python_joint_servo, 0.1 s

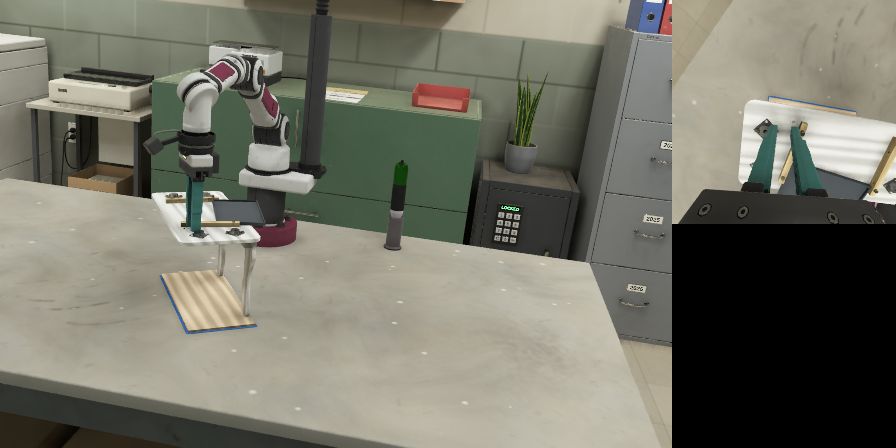R joints -1 51 45 -31 100 -159, 534 4 207, -1 -1 -100, -78 -62 1, 19. Camera 1778 473 669, -94 -15 -32, -19 98 9
arm.servo_j([-0.009, 0.898, 0.794, -0.540, 1.749, -2.776])
arm.gripper.move(0.019)

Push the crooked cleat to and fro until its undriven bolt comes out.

arm.servo_j([-0.007, 0.893, 0.803, -0.533, 1.740, -2.781])
arm.gripper.move(0.027)
